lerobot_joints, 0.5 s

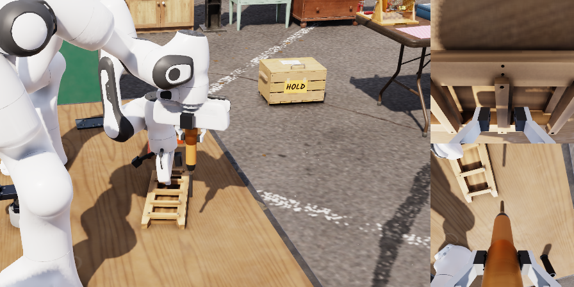R joints 11 -18 14 143 6 54 -39, 450 -169 296, 0 1 -100, 87 -49 0, 34. L joints 35 23 0 145 -16 7 34, 437 78 39, 11 -4 -99, 29 96 -1, 26. Camera 111 -1511 940, 26 86 -43, 96 -28 2
{"right_j1.pos": 11.4, "right_j2.pos": -17.9, "right_j3.pos": 14.2, "right_j4.pos": 143.0, "right_j5.pos": 5.7, "right_j6.pos": 54.2, "right_j7.pos": -39.3, "right_grip.pos": 43, "left_j1.pos": 35.0, "left_j2.pos": 22.8, "left_j3.pos": -0.2, "left_j4.pos": 144.6, "left_j5.pos": -15.7, "left_j6.pos": 6.6, "left_j7.pos": 33.7, "left_grip.pos": 33}

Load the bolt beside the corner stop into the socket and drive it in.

{"right_j1.pos": 11.4, "right_j2.pos": -18.0, "right_j3.pos": 14.1, "right_j4.pos": 142.9, "right_j5.pos": 5.8, "right_j6.pos": 54.4, "right_j7.pos": -39.3, "right_grip.pos": 0, "left_j1.pos": 30.9, "left_j2.pos": 17.3, "left_j3.pos": 2.3, "left_j4.pos": 146.2, "left_j5.pos": -11.4, "left_j6.pos": 11.0, "left_j7.pos": 33.7, "left_grip.pos": 33}
